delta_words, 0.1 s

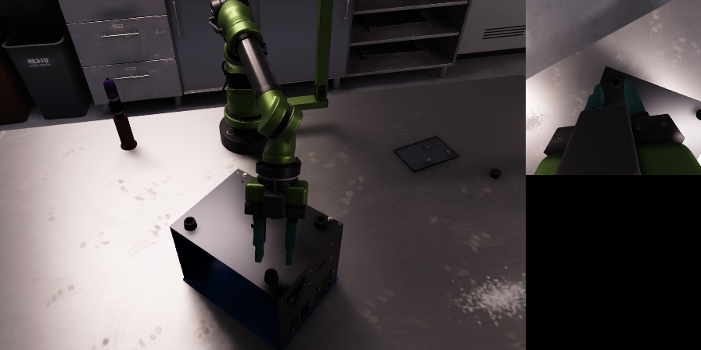R -4 599 443, -6 88 -48, -99 1 14, 39. Camera 1587, -3 69 72, 100 4 0

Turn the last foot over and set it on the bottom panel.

R right 24 up 2 away 17 tipaway 5 cw 4 tipright 1 open 5
